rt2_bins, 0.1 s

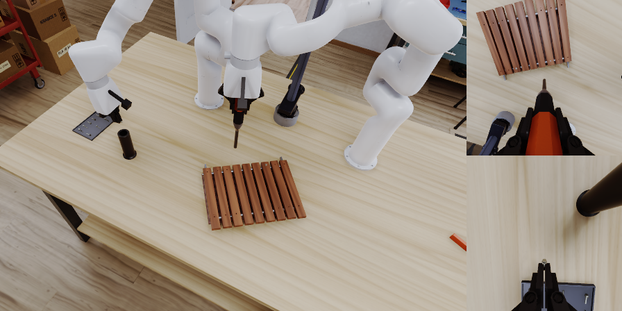R 380 -552 68, -3 18 -98, 100 -2 -4, 2. L 315 -96 280, -1 1 -100, 40 -91 -1, 30. Camera 958 134 887, -59 -21 -78, -42 90 8

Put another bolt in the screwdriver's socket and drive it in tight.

0 119 144 129 145 127 128 255 130 112 133 128 128 128 255
